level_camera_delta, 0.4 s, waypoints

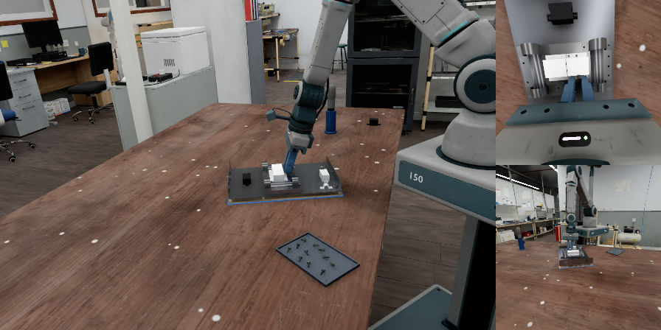R 83 453 1002, -29 96 6, -2 -7 100, 12. Base. Camera 497, -3 40 92, 100 7 0

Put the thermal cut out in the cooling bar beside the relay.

R515471508500501499500 B500500500
